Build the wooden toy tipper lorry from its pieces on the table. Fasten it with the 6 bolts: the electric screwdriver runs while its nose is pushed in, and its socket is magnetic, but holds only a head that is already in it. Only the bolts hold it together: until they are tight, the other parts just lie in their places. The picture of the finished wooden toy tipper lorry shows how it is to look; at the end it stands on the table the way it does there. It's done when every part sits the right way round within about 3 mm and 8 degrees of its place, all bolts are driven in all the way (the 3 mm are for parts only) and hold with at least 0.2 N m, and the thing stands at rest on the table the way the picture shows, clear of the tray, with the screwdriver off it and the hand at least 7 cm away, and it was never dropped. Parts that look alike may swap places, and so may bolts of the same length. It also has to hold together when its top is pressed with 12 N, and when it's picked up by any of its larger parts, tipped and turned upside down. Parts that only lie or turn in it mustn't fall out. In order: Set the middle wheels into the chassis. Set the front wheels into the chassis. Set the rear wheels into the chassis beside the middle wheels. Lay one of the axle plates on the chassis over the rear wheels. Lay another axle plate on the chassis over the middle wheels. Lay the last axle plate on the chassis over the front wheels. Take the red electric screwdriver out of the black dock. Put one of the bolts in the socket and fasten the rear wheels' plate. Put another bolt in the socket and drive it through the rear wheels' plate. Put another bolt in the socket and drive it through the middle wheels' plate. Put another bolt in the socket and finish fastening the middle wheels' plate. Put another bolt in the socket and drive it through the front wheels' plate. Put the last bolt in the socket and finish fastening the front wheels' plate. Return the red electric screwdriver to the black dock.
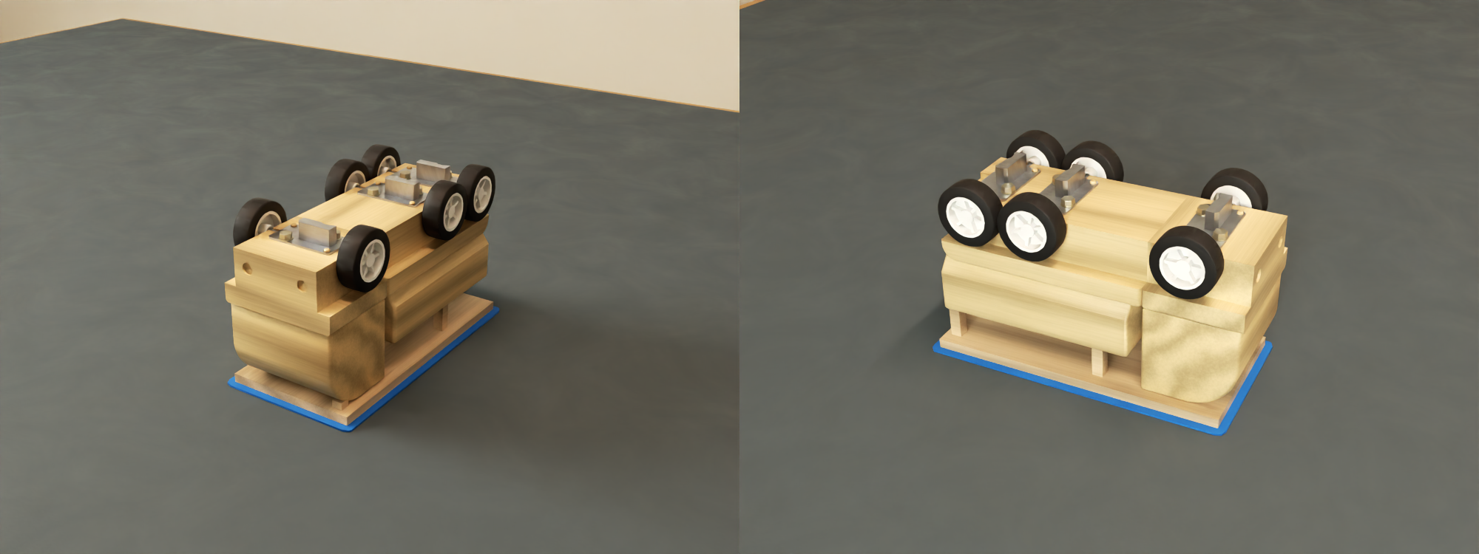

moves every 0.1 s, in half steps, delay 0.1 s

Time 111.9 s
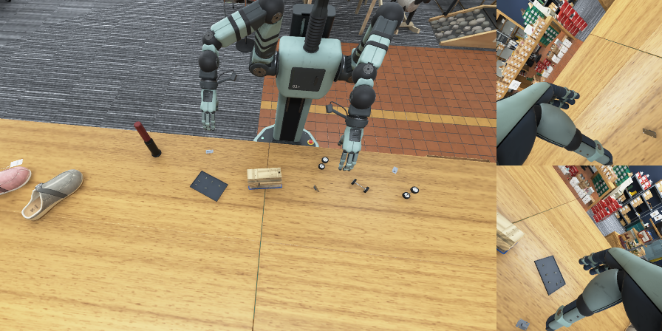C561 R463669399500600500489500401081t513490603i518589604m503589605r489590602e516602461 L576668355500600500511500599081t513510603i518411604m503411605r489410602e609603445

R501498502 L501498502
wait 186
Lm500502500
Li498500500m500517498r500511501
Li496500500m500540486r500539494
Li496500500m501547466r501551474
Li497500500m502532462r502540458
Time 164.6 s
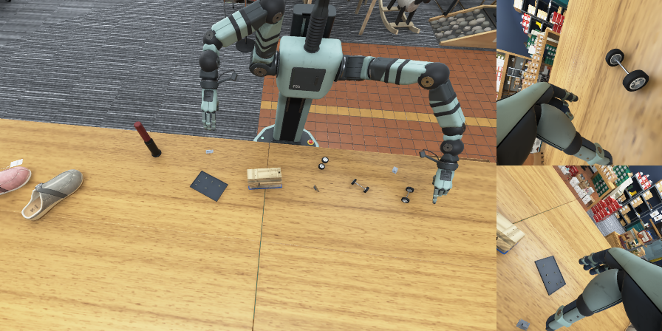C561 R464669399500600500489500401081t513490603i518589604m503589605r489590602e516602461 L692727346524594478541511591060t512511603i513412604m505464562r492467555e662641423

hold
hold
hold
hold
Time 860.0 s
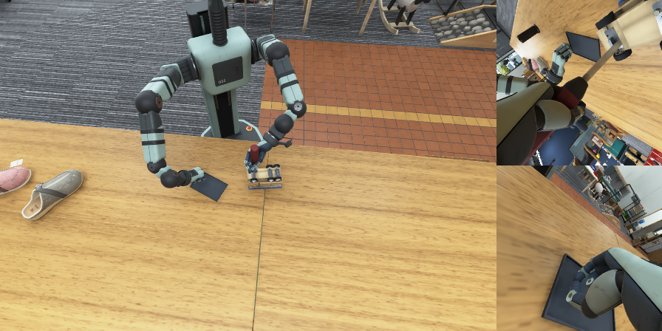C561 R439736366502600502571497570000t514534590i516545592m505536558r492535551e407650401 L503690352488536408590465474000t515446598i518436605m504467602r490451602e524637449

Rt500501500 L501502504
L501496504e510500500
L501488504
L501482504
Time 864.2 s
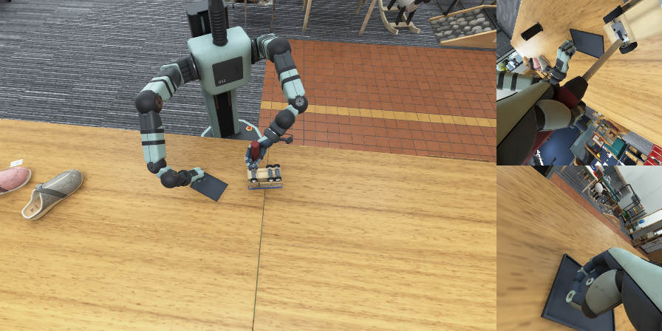C561 R439736366502600502571497570000t514533591i516544591m505536558r492535551e407649401 L503684353488536408590465474000t516446598i518436605m504467602r490451602e525633450

hold
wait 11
L499498506501500502500
R504488512497498500500 L492496509504500512500t501478484
R510476522493496498500 L483492514510502525500
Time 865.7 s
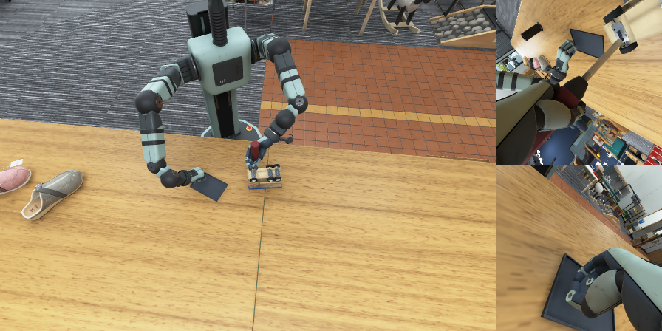C561 R439736366502600502571497570000t515533591i516544591m505536558r492535551e407649401 L503684353488536408590465474000t516446598i518436605m504467602r490451602e525633450

R525478544483492495500 L475496517516502536500
R539490567475490492500e540424530 L472504520518500542500
R544496580471488490500 L467510519520502543500
R543496584470488491500 L464514519521502545500
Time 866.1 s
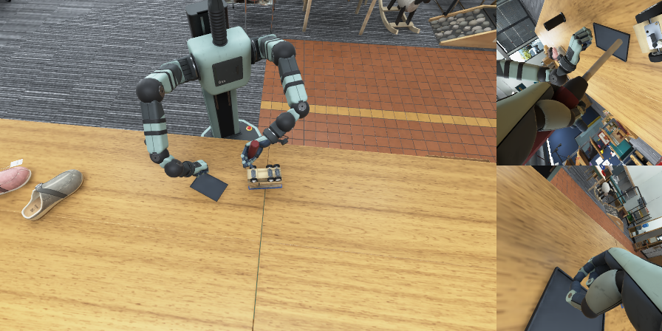C561 R444733374506599491567502574000t515533591i516544591m505536558r492535551e413637406 L498685355478541412595490472000t515446598i518436605m504467602r490451602e530637449

R541496582470486491500 L461520519523500544500e530548486
R542498580471488493500 L460524520523500541500
R541492554478490495500 L460526520522500539500
R538484521487494497500 L460526520522500536500
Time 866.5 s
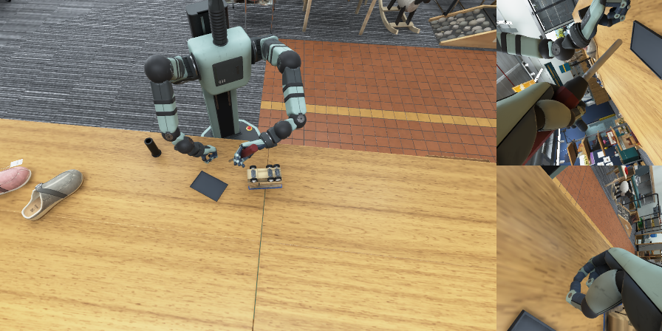C561 R453732390514594470561516578000t515534591i516544591m505536558r492535551e424623415 L489689359464546419593525473000t515446598i518436605m504467602r490451602e536646447

R536478497495498497500 L464524516518500529500
R531478485 L472518513513500523500
R518484488 L483508511509500514500
R507492497
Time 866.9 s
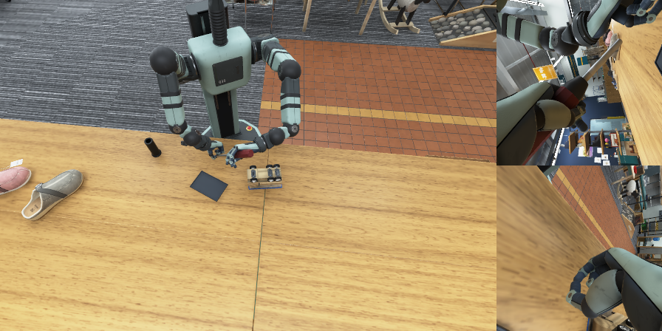C561 R460728391517592464559519578000t515534591i516544591m505536558r492535551e427620419 L481695361453546425584549478000t515446598i518436605m504467602r490451602e537653445

L499496506
Lt501478485
hold
Lt502477484
Lt502475482
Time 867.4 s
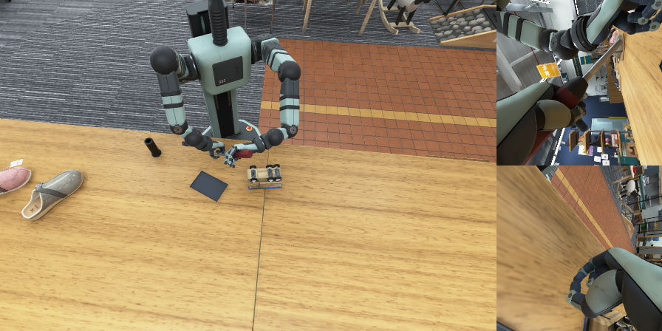C561 R461728390517592465559519578000t515534591i516544591m505536558r492535551e428620419 L480695362452546425583551478000t515448600i518436605m504467602r490451602e537654444

hold
hold
Lt502476483
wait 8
Lm501506497
hold
hold
Lm501507496
hold
hold
hold
hold
hold
hold
hold
Lt502476482
hold
hold
Lt502478484
Lm501508495
hold
hold
Lm501507496
hold
hold
hold
hold
hold
Lt501478484
Rt500503498
hold
Rt500502499
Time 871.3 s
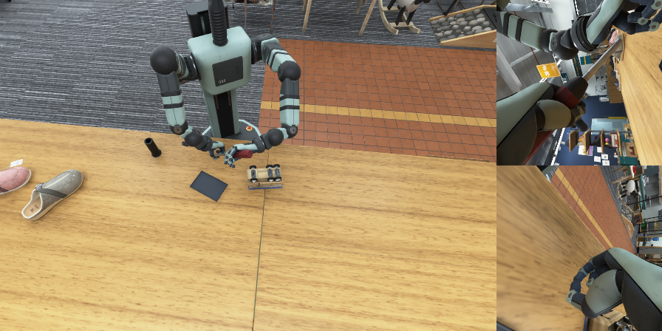C561 R461728390517592465559519578000t515534590i516544591m505536558r492535551e427620419 L480695362452546425583551478000t515446598i518436605m504467602r490451602e537654444

hold
hold
R498494504
R492476506
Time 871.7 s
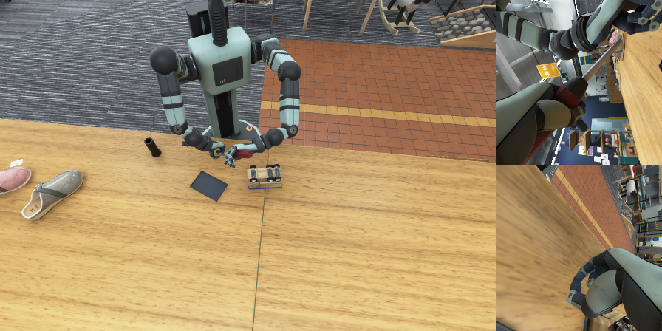C561 R461728390517592465559519578000t515534590i516545591m505536558r492535551e427620419 L480695362452546425583551478000t515446598i518436605m504467602r490451602e537654444

R485458504500500503500
R482448494
R484452480
R487464472
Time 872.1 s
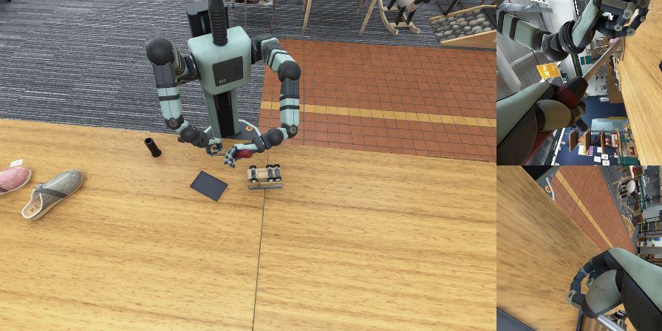C561 R458719389516592465559520578000t515534590i516545591m505536558r492535551e425615423 L480695362452546425583551478000t515446598i518436605m504467602r490451602e537654444

R493478472
R497488484
hold
R500498503500500500500 Lt501478485
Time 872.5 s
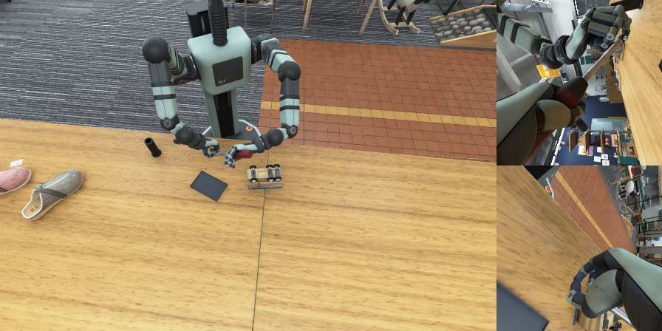C561 R457715384516592465559520579000t515534590i516545591m505536558r492535551e422615423 L480696362452546425583551478000t515446598i518436605m504467602r490451602e537654444

hold
Lt502477484
Lt502475482
hold
hold
Lt502476483
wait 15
Lt503476482
hold
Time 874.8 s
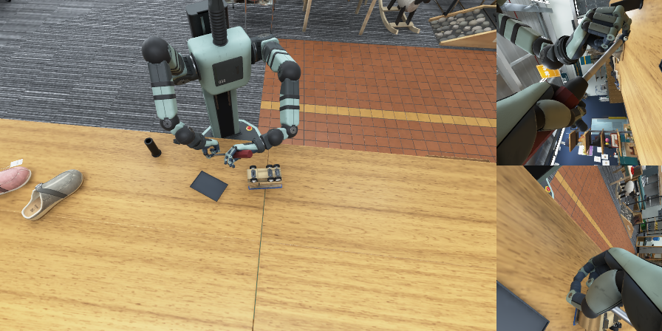C561 R457715384516592465559519579000t515534590i516545591m505536558r492535551e422615423 L480695362452546425583551478000t515447599i518436605m504467602r490451602e537654444

hold
Lt501478484
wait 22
R500498503503496497500
R500498503515488493500
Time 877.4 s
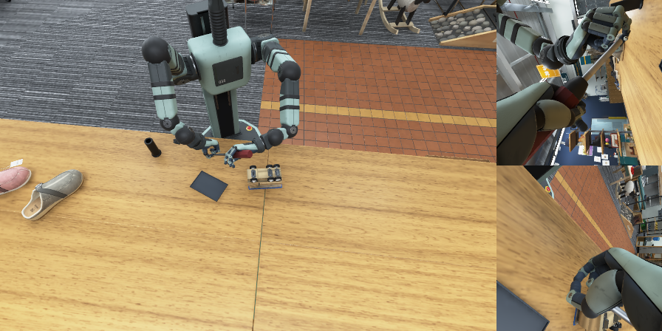C561 R457715384516592465559519579000t515534590i516545591m505536558r492535551e422615423 L480695362452546425583551478000t515446598i518436605m504467602r490451602e537654444

R500498500522482490500
R499500498524480488500
R498498501523478487500
R498498501521478485500
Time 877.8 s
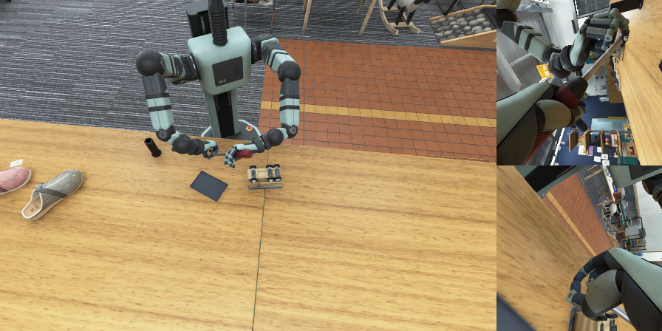C561 R457715384527595483548502588000t515534590i516544591m505536558r492535551e416621416 L480696362452546425583551478000t515446598i518436605m504467602r490451602e537654444

R498498501520480484500
R498500501520480484500
R498500501516484487500
R498498501508492494500 Lt501478485
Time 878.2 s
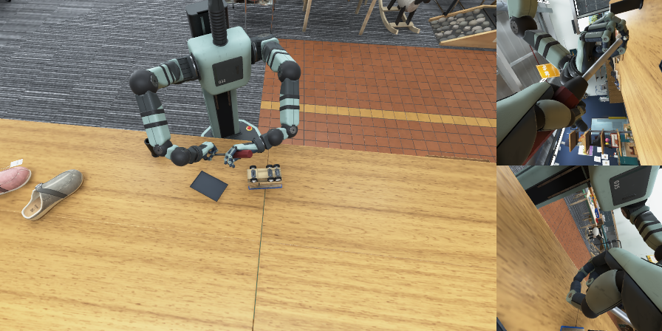C561 R457715384539592503533483593000t515534590i516544591m505536558r492535551e407634408 L480695362452546425583551478000t515446598i518436605m504467602r490451602e537654445

hold
Lt501477484
Lt502475482
Li501507500
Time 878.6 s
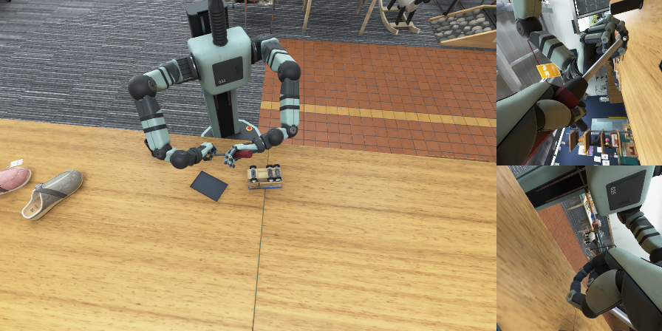C561 R457715384541591506531481593000t515534590i516544591m505536558r492535551e405637406 L480695362452546425583551478000t515448600i518436605m504467602r490451602e537654445

hold
Lt502476483
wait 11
Li499508499
hold
Lt502476482
Li500506500
hold
Lt502478484
Li500507499
hold
Li500507500
